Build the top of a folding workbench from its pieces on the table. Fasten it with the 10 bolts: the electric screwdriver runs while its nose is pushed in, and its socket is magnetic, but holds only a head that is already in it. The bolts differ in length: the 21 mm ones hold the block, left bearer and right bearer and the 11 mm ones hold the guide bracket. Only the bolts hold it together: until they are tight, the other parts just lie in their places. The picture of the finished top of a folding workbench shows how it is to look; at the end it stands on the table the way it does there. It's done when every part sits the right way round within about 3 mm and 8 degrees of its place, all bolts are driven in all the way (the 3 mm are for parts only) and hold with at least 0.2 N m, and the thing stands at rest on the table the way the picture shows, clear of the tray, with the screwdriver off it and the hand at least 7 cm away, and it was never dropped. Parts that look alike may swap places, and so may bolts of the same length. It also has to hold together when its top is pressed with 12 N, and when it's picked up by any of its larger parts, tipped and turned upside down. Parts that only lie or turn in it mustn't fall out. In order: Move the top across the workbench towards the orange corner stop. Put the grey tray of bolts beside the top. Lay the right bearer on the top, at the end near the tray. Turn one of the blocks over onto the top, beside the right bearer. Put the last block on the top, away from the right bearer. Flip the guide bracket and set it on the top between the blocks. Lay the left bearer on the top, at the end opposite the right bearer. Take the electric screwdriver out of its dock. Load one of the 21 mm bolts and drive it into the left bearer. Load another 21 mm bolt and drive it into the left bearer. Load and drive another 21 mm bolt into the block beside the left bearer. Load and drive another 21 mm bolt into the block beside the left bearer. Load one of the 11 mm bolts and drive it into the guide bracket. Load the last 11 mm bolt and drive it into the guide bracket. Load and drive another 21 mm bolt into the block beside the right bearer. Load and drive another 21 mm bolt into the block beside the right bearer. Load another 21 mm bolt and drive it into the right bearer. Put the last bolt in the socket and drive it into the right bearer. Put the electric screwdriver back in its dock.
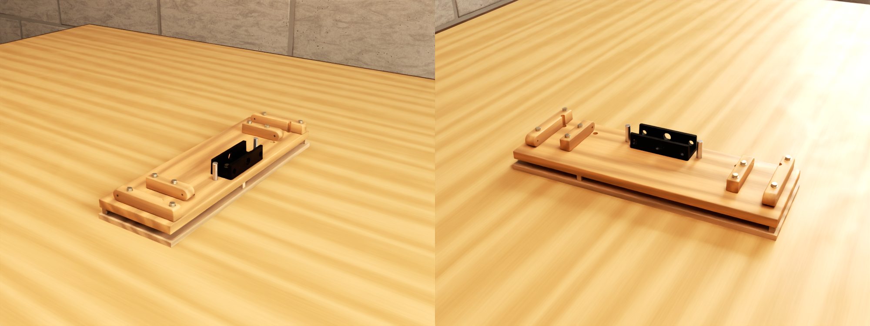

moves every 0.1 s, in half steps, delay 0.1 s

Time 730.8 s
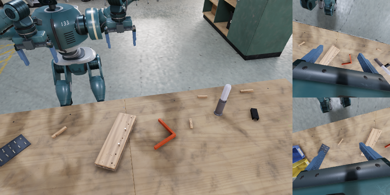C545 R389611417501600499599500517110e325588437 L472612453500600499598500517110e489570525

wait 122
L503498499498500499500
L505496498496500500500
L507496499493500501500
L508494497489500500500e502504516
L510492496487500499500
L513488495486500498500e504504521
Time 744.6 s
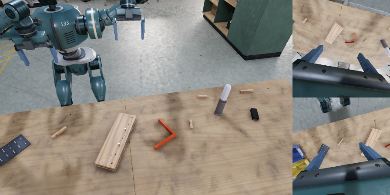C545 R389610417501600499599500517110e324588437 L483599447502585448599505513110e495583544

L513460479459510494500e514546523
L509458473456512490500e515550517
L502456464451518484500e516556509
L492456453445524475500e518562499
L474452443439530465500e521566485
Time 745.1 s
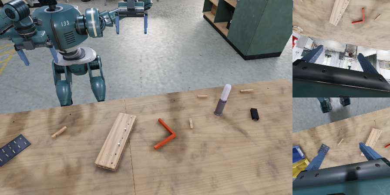C545 R389611417501600499599500517110e325588437 L485588440500557418600498499110e499597548

L457448438434534457500
L439444439431534452500e517560464
L430446449433528452500
L428448461435524458500
L431452473437522465500
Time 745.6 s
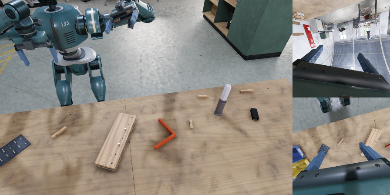C545 R389611417501600499599500517110e325588437 L472574425486504401587453486110e503611539

L439466485443522471500e503516482
L448484495454522476500
L452500501463524480500
L455520505471526481500
L455540509481530479500
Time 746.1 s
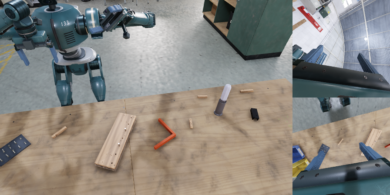C545 R389611417501600499599500517110e325588437 L456569423463468413571430495110e503615535

Re500500500 L452558517490534476500e500494506
L445572522497538471500
L440596529502542464500
L439600537503544458500
L439602546500544452500e501504492
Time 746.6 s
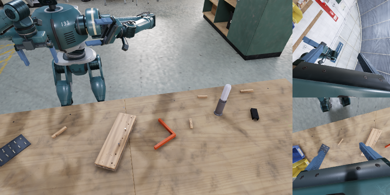C545 R389611417501600499599500517110e325588437 L443587428430477433547414480110e503616535

L443604552496546446500e502506486
Re502502501 L448598556488548441500e502508475
L454592559480552435500
L458590563469560424500e501510451
L472588556464562420500
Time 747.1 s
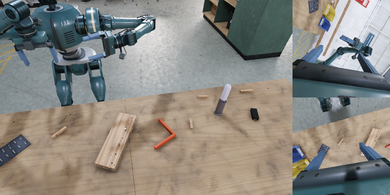C545 R389611417501600499599500517110e324588437 L429611441407514467492402481110e504618528

L492574540465554429500e499496445
L508560527468548437500e498488449
L521550517471546440500
L530544511475542440500e494482452
L540534504479538441500
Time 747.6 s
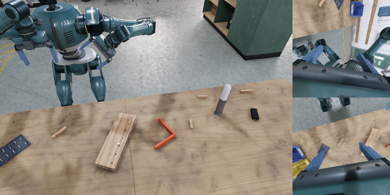C545 R389611417501600499599500517110e324588437 L430629450424564497437427526110e503616515

L546524500482534445500e492472462
Re503506503 L548518494487528449500
L550508490488524451500e491472470
Re506508507 L550502490491520455500
L547490492492518458500e491462481
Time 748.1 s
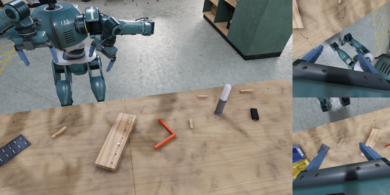C545 R389611417501600499599500517110e324587437 L442634448462593502422467553110e501610506

L544492494497514462500
L540484493496510468500
L533488494496508472500
L526488494497508477500e495480491
L521488496499506482500
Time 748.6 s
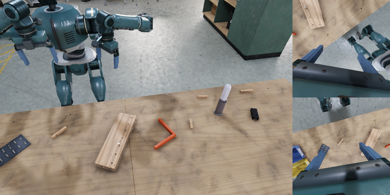C545 R389611417501600499599500517110e324588437 L452631447492600501422494563110e499604502

L516490498499502487500
L509496499
L503498499499500497500
hold
hold
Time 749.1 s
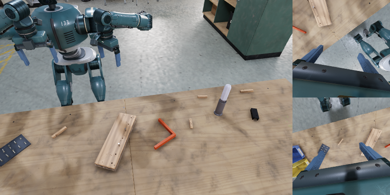C545 R389611417501600499599500517110e324588437 L455629446500600500423500564110e498603502

hold
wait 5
B501503500
B504508500
B507515500
B509521500
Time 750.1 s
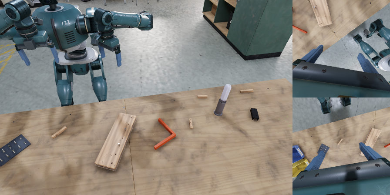C545 R392610416501600499599499517110e328588436 L458629446500600500423500564110e501603501

B511526500
B513531500
B514534501
B515536501
B516536500
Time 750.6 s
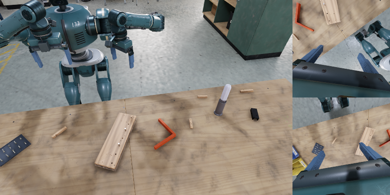C545 R410611412501600499599500517110e345588432 L476629442500600500423500564110e519603497

B516535500
B514533500
B513530500
B511526500
B509521500
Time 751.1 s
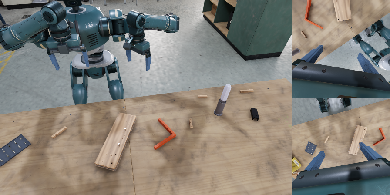C545 R428611408500600499599500517110e363588427 L494629437500600500423500564110e536603493

B506515500
B504509500
hold
hold
hold
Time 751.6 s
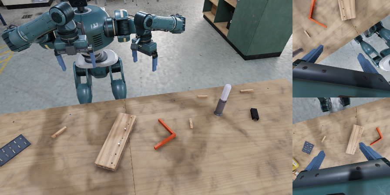C545 R432611406501600499599500517110e367588426 L498629436500600500423500564110e541603492

hold
hold
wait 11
R496502500500504500497 L497504497
R487504501500512500500e481496499 L492512488500498500500
R471510501500524500495e461490499 L484524476500494500500
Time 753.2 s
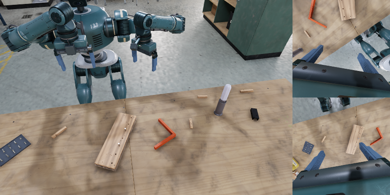C545 R432611407501600499599500515107e366588426 L498630436500600500423500564110e541603491

R455516503500538500500e440482503 L477536462500492500500
R439524505500550500496e421476508 L470550448500490500500
R428530507500560500500e408468518 L463560439500486500500
R419532507500566500497e406472521 L458566435500484500500
R417530506501570498500 L458568435500486500500
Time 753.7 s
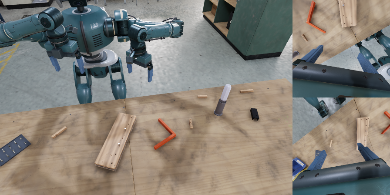C545 R417617407500600498596499473097e345581429 L490642423500600500417500556110e536606479

R418528504503570499497 L459568433498486499500
R420528505502568501500 L459568433498484499500
R420528505502568501496e424506527 L459568433498484499500
R420528503500570500500 L459568433500486500500
R419530503500570500497 L459566433499486502500
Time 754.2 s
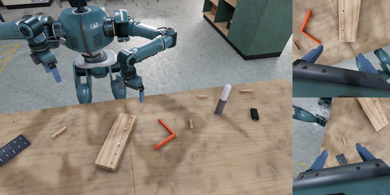C545 R396624409500600499562499421089e324583435 L479660406501600501410500544110e524612463

R418532504500568500500 L459566433497484501500
R419532507500568500497 L459566433498484499500
R421530508502568501500 L458564430498486499500
R419532507502568501496 L459560433498486499500
R419530507499568502500e441522547 L461554442498488499500
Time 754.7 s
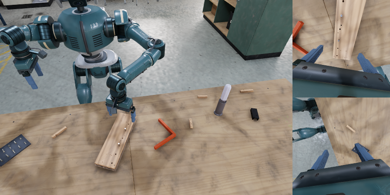C545 R374633410500600499504499400080e306590445 L468677388500600501405500532110e507620450

R423528507499564502500 L468544456498490499500
R433524504502558501500 L480530470497494501500
R447520502502546501500 L491518481499496502500
R462512502500530500500
R480506502499516502500
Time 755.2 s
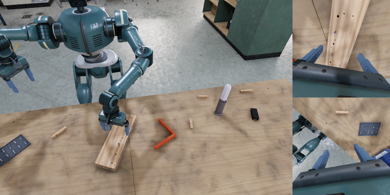C545 R357639411500600500454499411079e295596454 L463686379500600501403500526110e497623446

R491502501 L500498500498500499500
R500500500500502500500
hold
hold
hold
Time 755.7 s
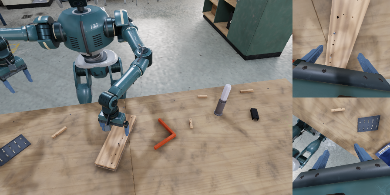C545 R355640411499600499450499413079e294596455 L463686379500600500403500526110e498623446

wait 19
L500502500
L503508499
L503516497
L504526495
L502536496
L503540499
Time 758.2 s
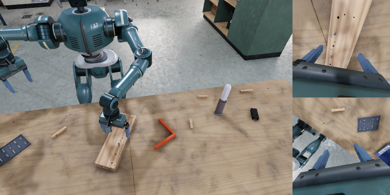C545 R355640411499600499450499413079e295596455 L463690379500600500403500526110e496626446

L500538500
L500532500
L500526500
L500518500
L500510500
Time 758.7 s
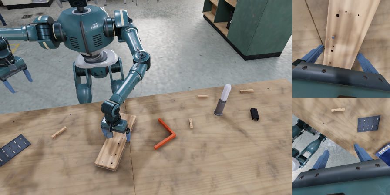C545 R355640411499600499450499413079e295596455 L463699379500600500403500526110e495630446

L500504500
hold
L500500500500498500460
L500500500500498500460
L500498500500500500460
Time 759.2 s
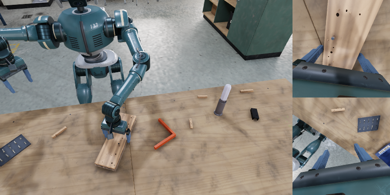C545 R355640411499600499450499413079e295596455 L463700379500600500403500525104e495630446

L500500500500500500460
L500498500500500500490
L500498500500500500490
L500498500500500500490
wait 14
L498494499
L498488499
L500478500
L501466503
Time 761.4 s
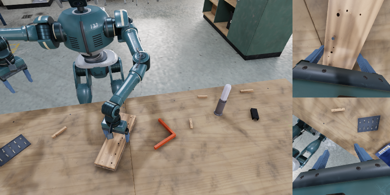C545 R355640411499600499450499413079e295596455 L463698378501600500403500525099e495629446

R500500500 L505458504500502500500
L512456512500508500500
L525462523500514500500
L536472537502520501500
L546486550502526501500
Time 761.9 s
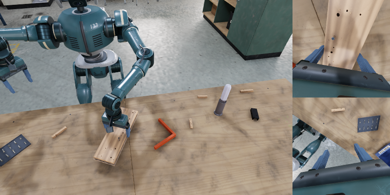C545 R355640411499600499450499413079e295596455 L467689382501600500405501532099e504624449

L553496559500530500500
L561500562500532500500
L562500563502534501500
L562502563503536499500
L561502562503534499500
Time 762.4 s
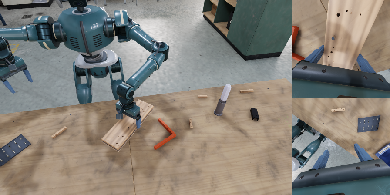C545 R355640411499600499450499413079e295596455 L482688398500600500419500558099e523623463

L561500561500534500500
L561498561500534500500e552486563
L561498561500534500500
L562498559502534501500
L560498558502534501500
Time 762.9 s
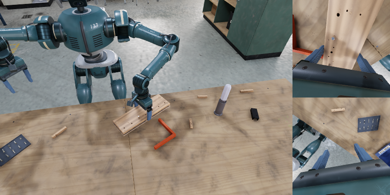C545 R355640411499600499450499413079e295596455 L498688414500600500441501581099e537621480

L559496560501534498500
L559496562501534498500
L559498560500532500500
L558502557500530500500
L553508550500526500500
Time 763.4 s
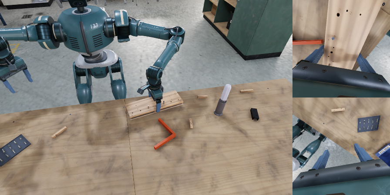C545 R355640411499600499450499413079e295596455 L514688430501600500469501595099e544619499

L540518539502520501500
L524526525503514499500
L512530512
L507530505500502500500
L502528501
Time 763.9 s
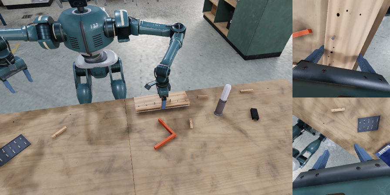C545 R355640411499600499450499413079e295596455 L521694437501600501483500598099e546620506

L499522502
L499514502
L499506502
L499504502
hold
